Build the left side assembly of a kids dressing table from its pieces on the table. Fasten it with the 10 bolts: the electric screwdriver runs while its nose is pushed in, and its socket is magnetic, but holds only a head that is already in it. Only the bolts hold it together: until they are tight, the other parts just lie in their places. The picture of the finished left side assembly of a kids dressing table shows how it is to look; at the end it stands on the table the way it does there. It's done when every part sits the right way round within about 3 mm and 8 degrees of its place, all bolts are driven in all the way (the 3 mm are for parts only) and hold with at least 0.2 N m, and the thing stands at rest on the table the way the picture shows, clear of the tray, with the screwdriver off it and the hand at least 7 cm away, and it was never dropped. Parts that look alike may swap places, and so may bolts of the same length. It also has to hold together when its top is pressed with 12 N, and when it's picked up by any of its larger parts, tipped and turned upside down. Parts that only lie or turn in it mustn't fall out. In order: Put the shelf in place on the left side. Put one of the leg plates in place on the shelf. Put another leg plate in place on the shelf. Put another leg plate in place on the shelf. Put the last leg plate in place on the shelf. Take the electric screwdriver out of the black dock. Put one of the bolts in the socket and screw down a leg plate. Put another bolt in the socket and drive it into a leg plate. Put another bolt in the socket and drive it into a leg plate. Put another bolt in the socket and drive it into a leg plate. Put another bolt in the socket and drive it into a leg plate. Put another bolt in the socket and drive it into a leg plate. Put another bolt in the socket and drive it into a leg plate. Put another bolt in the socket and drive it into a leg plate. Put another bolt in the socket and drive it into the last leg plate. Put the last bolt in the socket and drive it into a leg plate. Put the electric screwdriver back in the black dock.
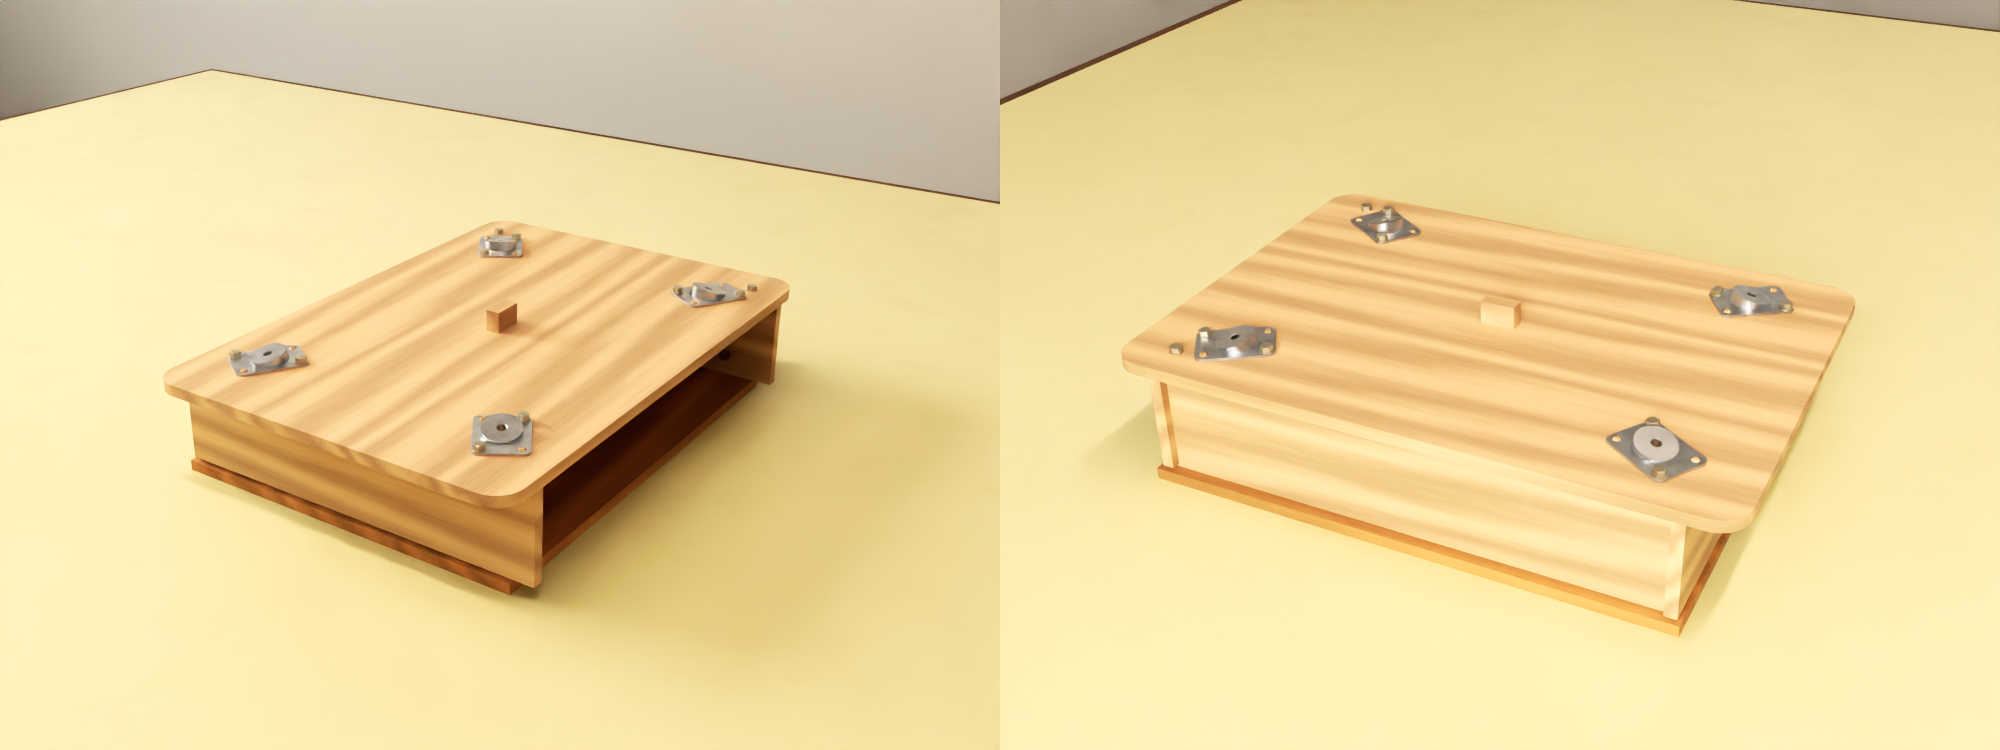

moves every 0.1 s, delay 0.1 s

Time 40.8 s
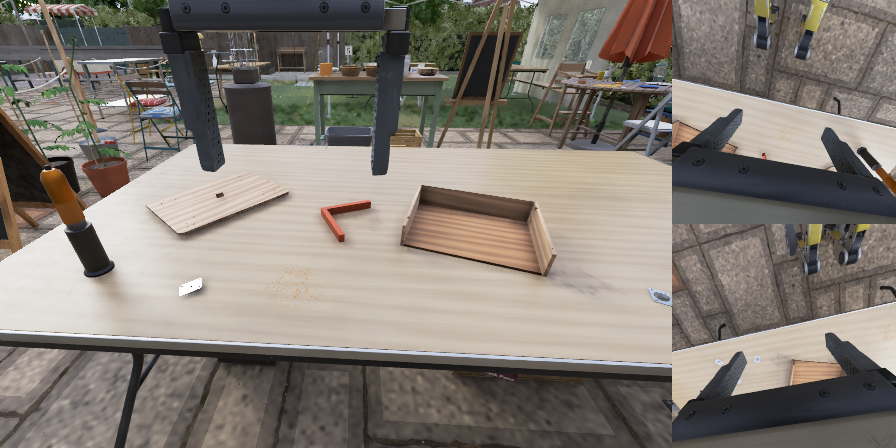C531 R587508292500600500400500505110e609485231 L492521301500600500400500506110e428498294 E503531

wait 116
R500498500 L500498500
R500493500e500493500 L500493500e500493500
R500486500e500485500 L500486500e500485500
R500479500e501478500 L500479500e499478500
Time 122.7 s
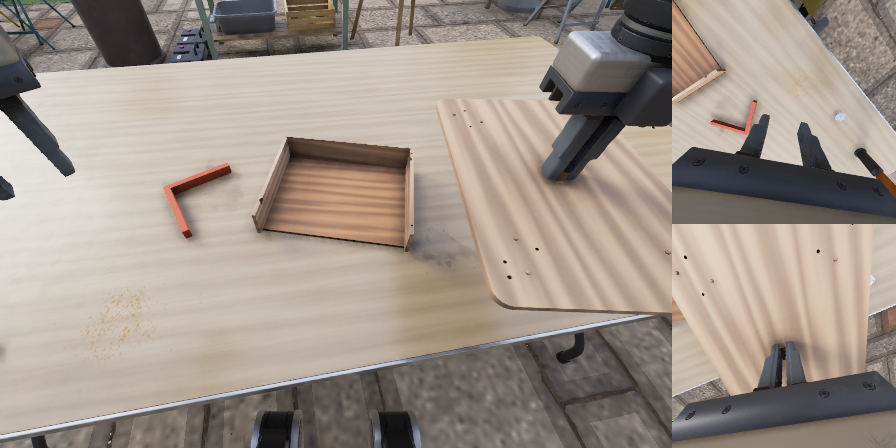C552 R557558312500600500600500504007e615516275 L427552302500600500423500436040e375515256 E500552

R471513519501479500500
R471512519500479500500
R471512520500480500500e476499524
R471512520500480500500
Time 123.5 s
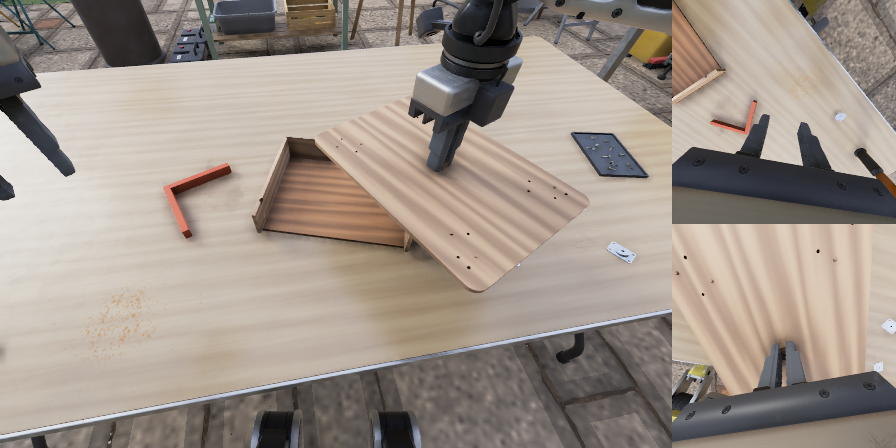C552 R533569329501600500579499561007e596518294 L427552302500600500423500436040e375515256 E500552

R472511520500480500500
R472512519500479500500
R471512519500479500500
R471512519500480499500
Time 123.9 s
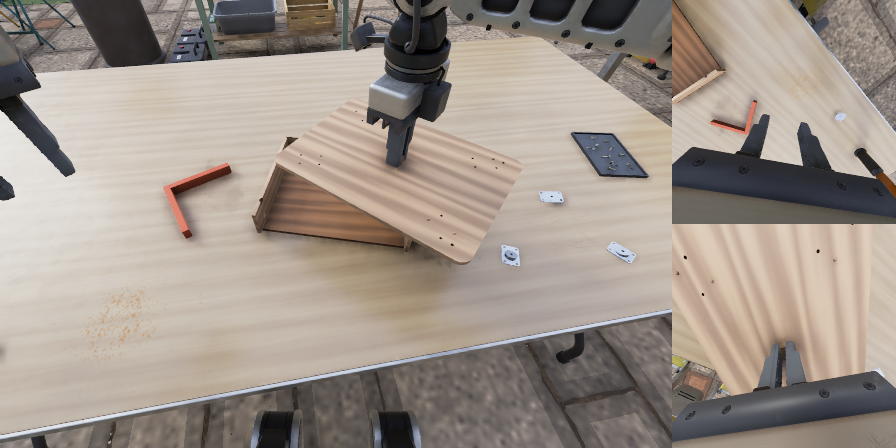C552 R520575337501600500556499583007e582521301 L427552302500600500423500436040e375515256 E500552

R471512519501480499500
R472512519501479500500
R475512518500481500500
R482514513500487500500
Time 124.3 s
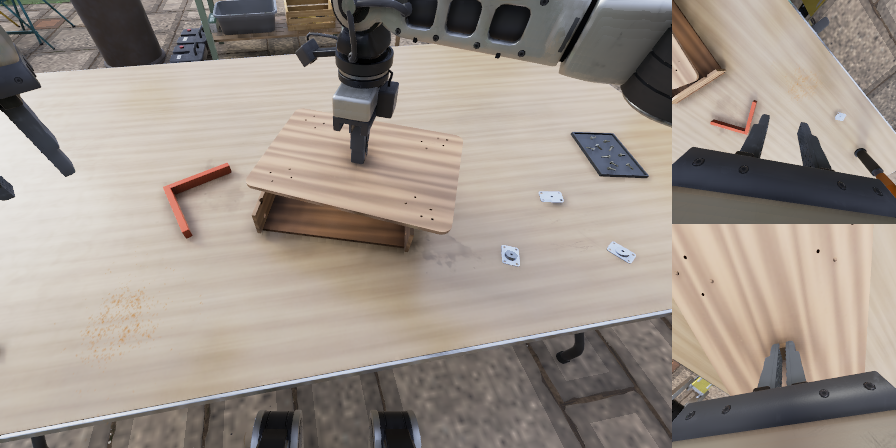C552 R507580346502600501527499596007e567525306 L427552302500600500423500436040e375515256 E500552

R489516507500493500500
R496516503
R499511501
R500505500
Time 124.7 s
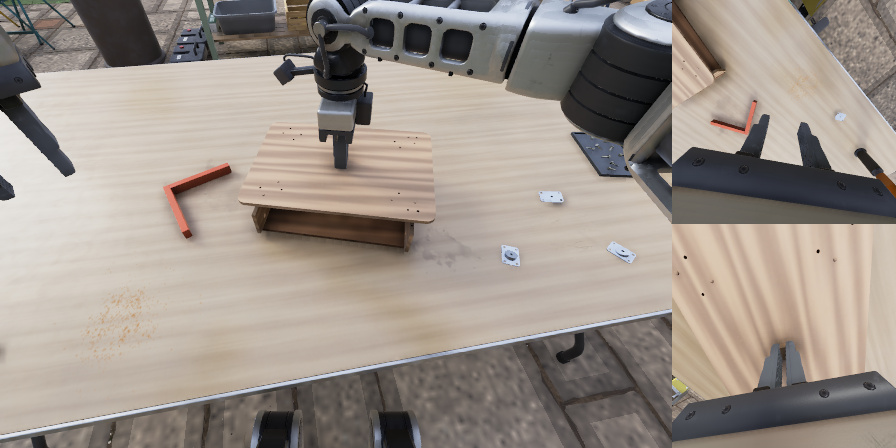C552 R502588350502600500514499599007e559528306 L427552302500600500423500436040e375515256 E500552

hold
R501499500
hold
hold
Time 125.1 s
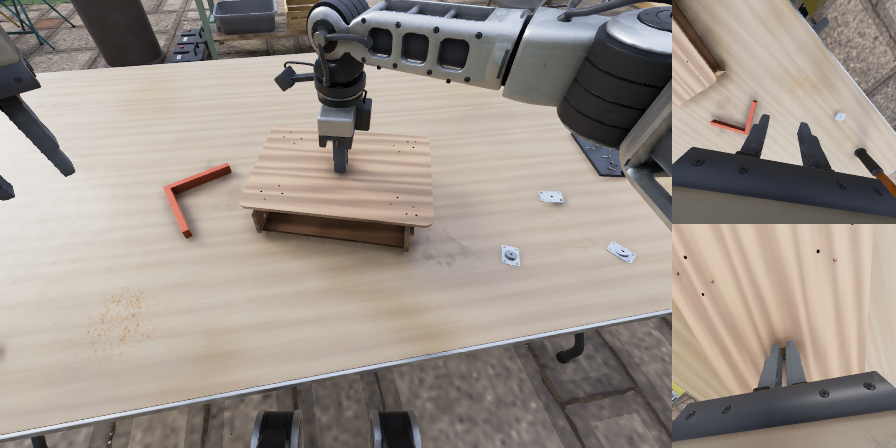C552 R502589350502600500514499599007e559529306 L427552302500600500423500436040e375515256 E500552

hold
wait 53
R500501499
R501504498
R502506498
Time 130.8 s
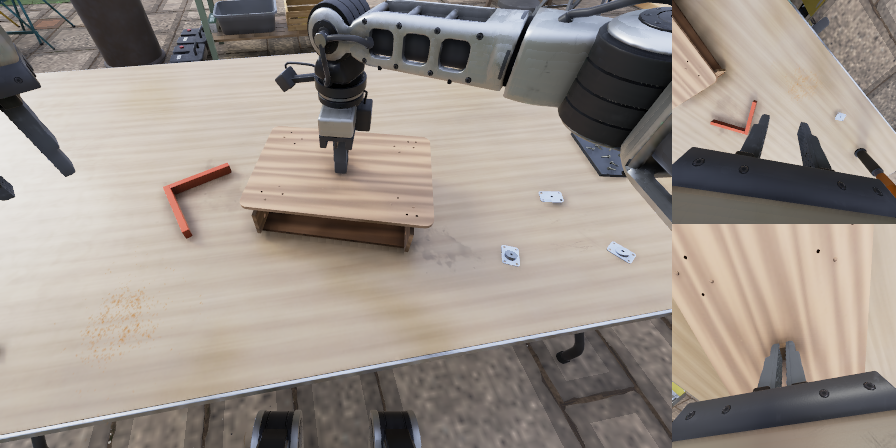C552 R502590349502600501514499599007e559529306 L427552302500600500423500436040e375515256 E500552

R500505499
R498502500
R497500500
R497500500
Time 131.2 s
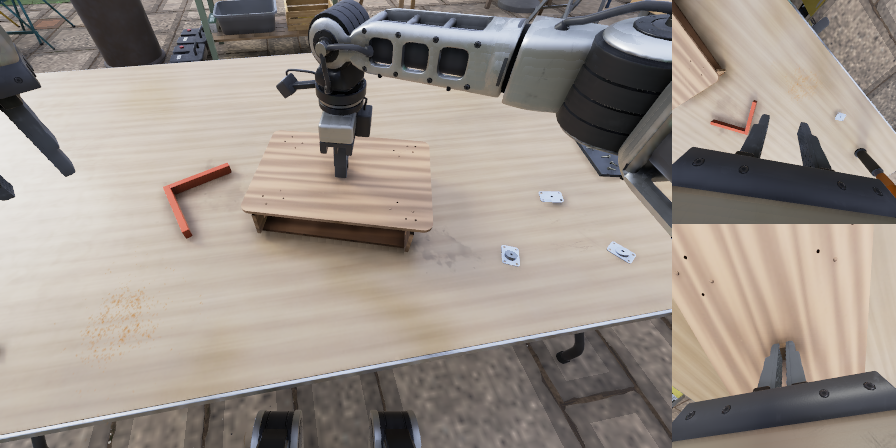C552 R502592349502600501514499599007e559531306 L427552302500600500423500436040e375515256 E500552

R498501500499500500500
R499502500499500501500
R499503500499500502500
hold
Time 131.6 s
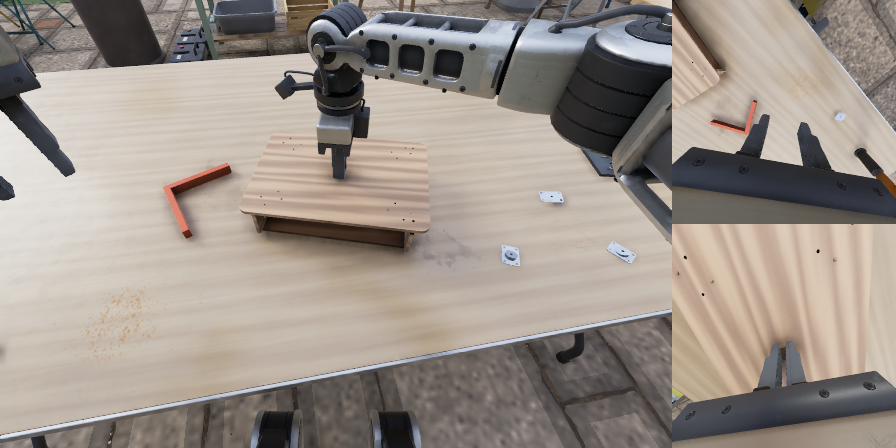C552 R501593349501600499514500599007e558531306 L427552302500600500423500436040e375515256 E500552

hold
R499500500500500500514
hold
R500500499500500500491
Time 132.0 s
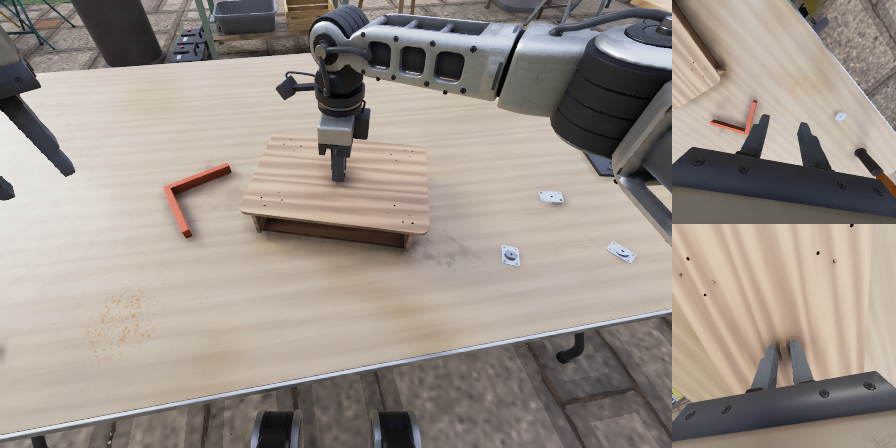C552 R501593349500600499514501599022e558532306 L427552302500600500423500436040e375515256 E500552

R501500498
R500499497
R499499496
hold
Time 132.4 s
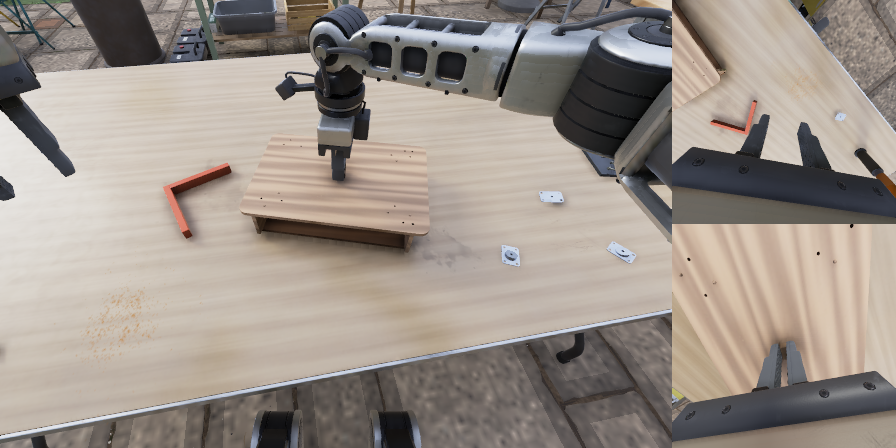C552 R501593349500600500514500599009e559531306 L427552302500600500423500436040e375515255 E500552

R500500500
R500500502
R500500504
R500500505
